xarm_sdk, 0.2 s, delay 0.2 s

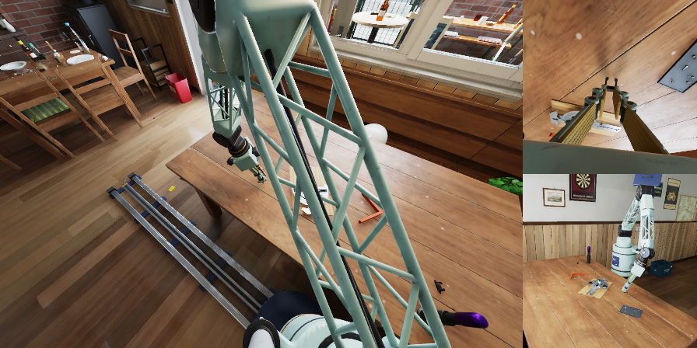R 491 553 832, 28 -29 -92, 73 68 1, 17. Base. Head 34 53. Camera 41 252 1576, 50 34 -80, 56 -83 0
arm.set_servo_cartesian([490.5, 552.7, 831.9, 179.7, 23.7, 132.8])
arm.set_gripper_position(80)
base.move(0.0, 0.0, 0.0)
head.move(34.3, 53.2)

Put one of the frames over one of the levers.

arm.set_servo_cartesian([522.8, 460.2, 837.4, 180.3, 23.1, 129.0])
arm.set_gripper_position(0)
base.move(0.0, 0.2, 0.0)
